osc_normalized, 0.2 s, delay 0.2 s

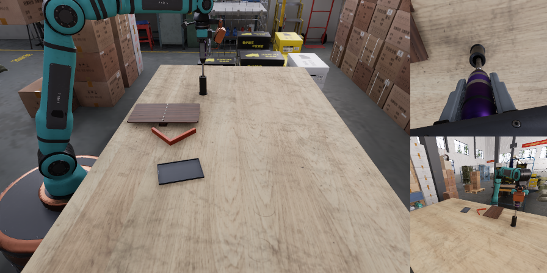R 750 304 209, 0 0 -100, 13 99 0, 33. Base. Camera 601 -898 572, 10 81 -58, 99 -14 -1

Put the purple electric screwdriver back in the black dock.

[0.000, -0.006, -0.135, 0.000, 0.000, 0.000, 1.00, 0.000, 0.000, 0.000]
